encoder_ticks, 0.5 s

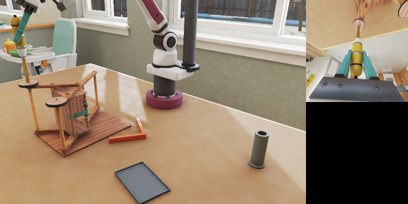R joints 12 27 65 -26 69 -4, 547 -146 1114, 46 -21 -86, 42 91 0, 31. Camera 865 758 1261, -66 -64 -40, -69 72 0
2187,2358,2785,1751,2828,2002,31

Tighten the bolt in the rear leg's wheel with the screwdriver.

2188,2365,2789,1752,2820,2005,1
